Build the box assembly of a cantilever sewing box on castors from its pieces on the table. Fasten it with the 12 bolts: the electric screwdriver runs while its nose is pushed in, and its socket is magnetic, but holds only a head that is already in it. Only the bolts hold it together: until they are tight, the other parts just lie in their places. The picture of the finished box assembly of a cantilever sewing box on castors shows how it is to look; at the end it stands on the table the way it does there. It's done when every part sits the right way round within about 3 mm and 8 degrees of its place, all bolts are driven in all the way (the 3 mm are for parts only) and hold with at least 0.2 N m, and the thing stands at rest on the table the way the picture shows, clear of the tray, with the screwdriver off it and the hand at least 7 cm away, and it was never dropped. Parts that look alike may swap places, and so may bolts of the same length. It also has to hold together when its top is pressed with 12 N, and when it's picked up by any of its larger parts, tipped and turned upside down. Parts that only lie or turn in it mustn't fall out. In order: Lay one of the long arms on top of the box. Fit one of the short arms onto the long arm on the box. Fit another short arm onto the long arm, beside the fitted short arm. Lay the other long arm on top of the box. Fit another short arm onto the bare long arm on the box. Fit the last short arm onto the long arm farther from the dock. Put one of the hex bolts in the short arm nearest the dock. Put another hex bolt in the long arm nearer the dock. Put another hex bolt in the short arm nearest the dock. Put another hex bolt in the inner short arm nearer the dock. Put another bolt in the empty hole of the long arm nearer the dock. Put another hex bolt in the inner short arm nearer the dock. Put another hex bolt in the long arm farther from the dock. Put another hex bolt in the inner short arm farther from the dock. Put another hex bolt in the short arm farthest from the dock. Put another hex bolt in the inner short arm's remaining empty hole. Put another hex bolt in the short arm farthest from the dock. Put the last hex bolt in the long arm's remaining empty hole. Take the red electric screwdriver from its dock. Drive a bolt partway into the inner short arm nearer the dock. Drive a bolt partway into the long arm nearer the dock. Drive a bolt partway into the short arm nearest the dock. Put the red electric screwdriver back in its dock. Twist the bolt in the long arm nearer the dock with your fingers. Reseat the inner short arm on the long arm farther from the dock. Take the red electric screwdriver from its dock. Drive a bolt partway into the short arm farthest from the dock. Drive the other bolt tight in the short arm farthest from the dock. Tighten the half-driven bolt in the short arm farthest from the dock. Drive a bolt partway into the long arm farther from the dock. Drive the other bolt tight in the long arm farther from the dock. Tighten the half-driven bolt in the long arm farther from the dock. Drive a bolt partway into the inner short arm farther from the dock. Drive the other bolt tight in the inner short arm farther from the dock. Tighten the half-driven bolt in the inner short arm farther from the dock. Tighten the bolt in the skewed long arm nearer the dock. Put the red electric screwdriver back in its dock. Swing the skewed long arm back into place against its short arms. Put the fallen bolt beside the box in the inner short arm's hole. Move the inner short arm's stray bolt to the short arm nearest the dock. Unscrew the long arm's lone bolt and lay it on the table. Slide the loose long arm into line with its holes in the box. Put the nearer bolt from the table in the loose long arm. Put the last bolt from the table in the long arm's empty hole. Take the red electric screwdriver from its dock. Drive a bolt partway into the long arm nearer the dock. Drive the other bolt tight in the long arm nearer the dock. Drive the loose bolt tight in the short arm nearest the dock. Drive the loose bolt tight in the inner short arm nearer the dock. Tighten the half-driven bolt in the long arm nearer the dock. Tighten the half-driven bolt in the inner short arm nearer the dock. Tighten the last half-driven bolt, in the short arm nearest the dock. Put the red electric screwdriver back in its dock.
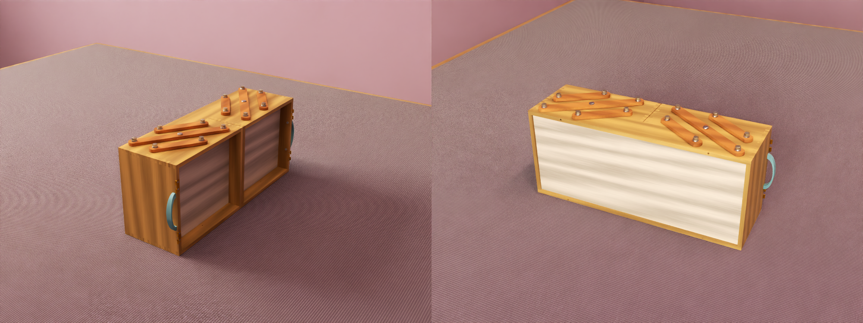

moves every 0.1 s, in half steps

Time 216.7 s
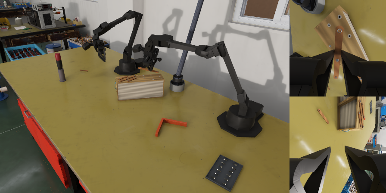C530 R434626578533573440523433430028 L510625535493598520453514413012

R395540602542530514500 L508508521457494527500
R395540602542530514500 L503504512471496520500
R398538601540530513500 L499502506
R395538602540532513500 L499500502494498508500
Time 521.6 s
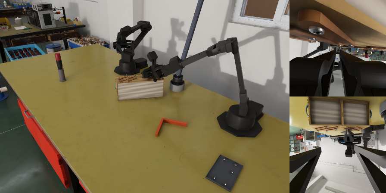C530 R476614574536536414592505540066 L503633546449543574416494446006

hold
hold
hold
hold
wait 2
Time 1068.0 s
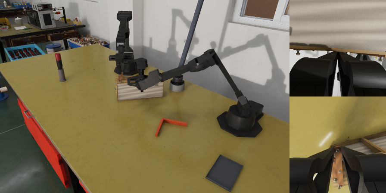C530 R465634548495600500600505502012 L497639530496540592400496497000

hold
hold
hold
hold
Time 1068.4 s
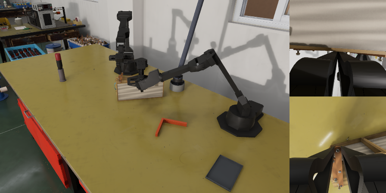C530 R465634548495600500600505502012 L497639530496540592400496497000

hold
hold
hold
hold
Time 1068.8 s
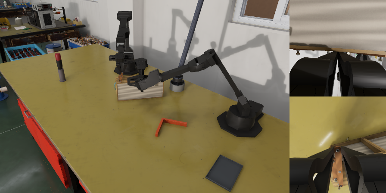C530 R465634548495600499600505502012 L497639530496540592400496497000

hold
hold
hold
R500478491
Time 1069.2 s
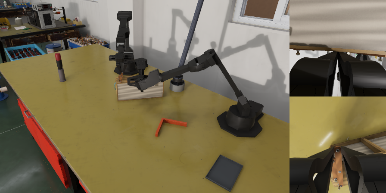C530 R465634548495600499600505502012 L497639530496540592400496497000

R497478492 L503510497494502499500
R496478494493502501500 L503512497
R494478493 L504514495
R494480495 L506516496494502499500
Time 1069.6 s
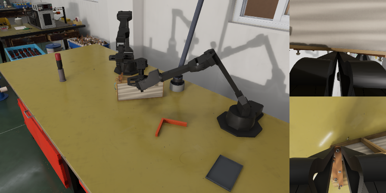C530 R464634548495600500600505502012 L497639530496540592400497497000

R491480496 L506518496
R491480496495502502500 L507520494
R490480498 L507522494493502497500
R487480499 L508524492
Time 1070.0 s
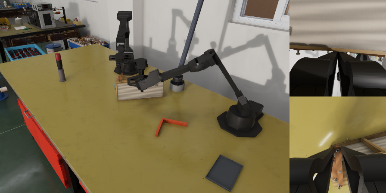C530 R464634548495600500600505502012 L497639530496540592400497497000

R487480501 L508526492
R485482500497502503500 L508528492
R482482501 L509530491
R481482503
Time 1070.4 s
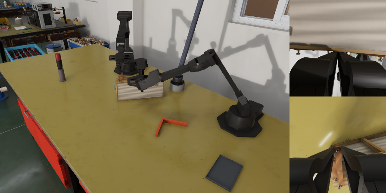C530 R464634548495600500600505502012 L497639530496540592400497497000

R481482503497504503500
L509532491491502496500
hold
hold
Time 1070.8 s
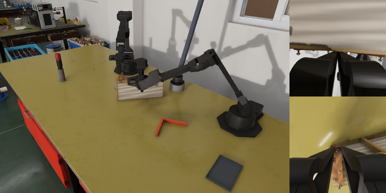C530 R464634548495600500600505502012 L497639530496540592400497497000

hold
hold
hold
hold
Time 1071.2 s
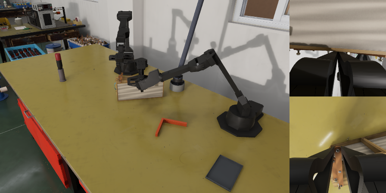C530 R464634548495600499600505502012 L497639530496540592400497497000

hold
hold
hold
hold
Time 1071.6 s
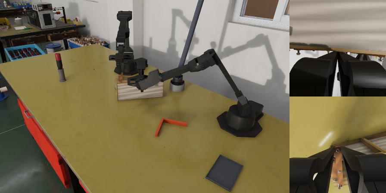C530 R464634548495600499600505502012 L497639530496540592400497497000

hold
hold
hold
hold
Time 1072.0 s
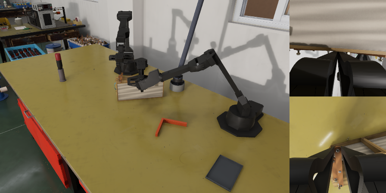C530 R464634548495600499600505502012 L497639530496540592400497497000

hold
hold
hold
hold
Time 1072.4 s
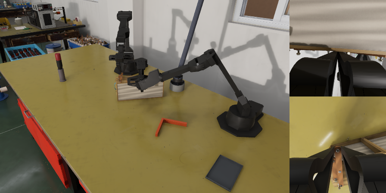C530 R464634548495600499600505502012 L497639530496540592400497497000

hold
hold
hold
hold
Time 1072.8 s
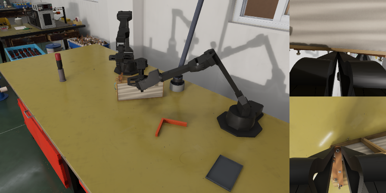C530 R464634548495600499600505502012 L497639530496540592400497497000

hold
hold
hold
hold
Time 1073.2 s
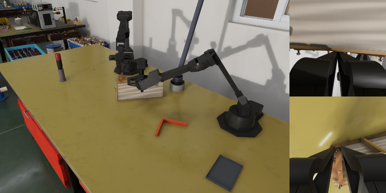C530 R464634548495600499600505502012 L497639530496540592400497497000

hold
hold
hold
hold
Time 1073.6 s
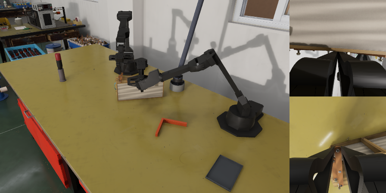C530 R464634548495600499600505502012 L497639530496540592400497497000

hold
hold
hold
hold
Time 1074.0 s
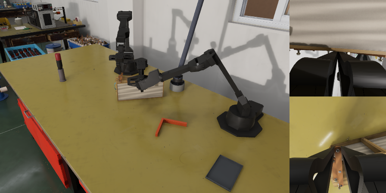C530 R464634548495600499600505502012 L497639530496540592400497497000

hold
hold
hold
hold
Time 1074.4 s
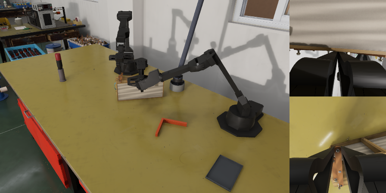C530 R464634548495600499600505502012 L497639530496540592400497497000

hold
hold
hold
hold
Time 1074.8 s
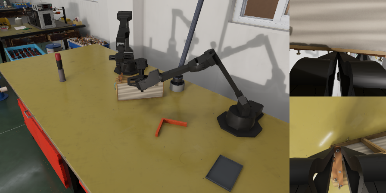C530 R464634548495600499600505502012 L497639530496540592400497497000

hold
L509534491
R479484504498504504500
L510538491
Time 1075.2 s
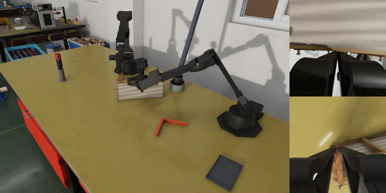C530 R464634548495600499600505502012 L497639530496540592400497497000

R478484505 L510538491492504494500
L511540490
R475484506500504504500 L511542490
R474486508 L509542489489502495500
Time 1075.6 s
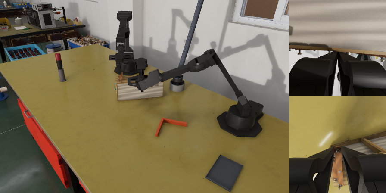C530 R464634548495600499600505502012 L498639530497539592400497498000

L509544489
R472486509500506504500 L509546489489502495500
L510548487
R469486510502506505500
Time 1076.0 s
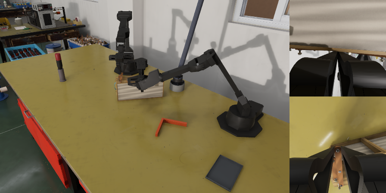C530 R464634548495600500600505502012 L498639530497539592400497498000

R469486510502506501500 L510550487488502492500
R471486511501506492500
R471486511500506485500
R472486509500506480500 L510550487
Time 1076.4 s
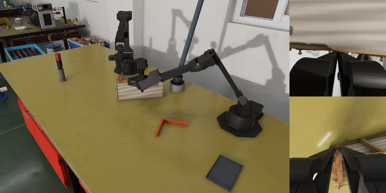C530 R465634549499600500600501503012 L498638530497539592400497498000

R470486508
R470486508501508503500
R468486508502508516500
R468488508501506527500
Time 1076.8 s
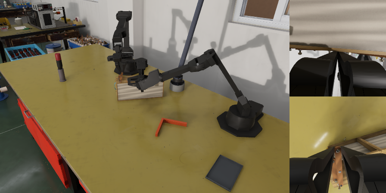C530 R465634549504600500600496501012 L498638530497539592400497498000

R468486508500504530500
R468486508500504530500
R469486506500504530500
R471486507500504529500
